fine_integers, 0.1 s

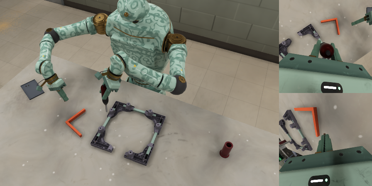R 577 -230 78, 10 52 -85, -5 -85 -52, 2. L 573 43 249, 30 -35 -89, -67 -74 6, 32. Base. Camera 1201 548 1134, -60 -30 -74, -44 90 0
57666,-22967,7762,-25904,1011,-1121,170,57338,4298,24925,26689,-10064,6039,3159,0,0,0

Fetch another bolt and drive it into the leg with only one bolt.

56554,-19971,8133,-24956,-3420,-2374,0,55750,2906,25716,25052,-11385,6259,2160,0,0,0
